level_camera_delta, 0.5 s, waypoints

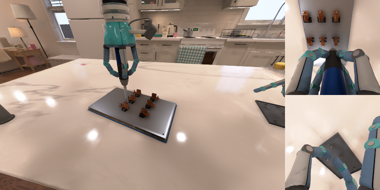R 552 213 292, 0 100 0, -40 0 -92, 6, tips 0 -10 111, 92 0 112, 0 9 111, -96 0 108. L -59 108 286, 1 100 -1, 33 -1 -94, 24, tips 0 19 122, 18 0 122, 0 -18 121, -19 0 122. Base. Camera 262, 0 56 83, 100 0 0

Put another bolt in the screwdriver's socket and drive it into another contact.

R500500500500500500501t500500500i503500497m500500499r500500500 L500504500500500500485t500474484i460497465m501539464r540497465 B500500500
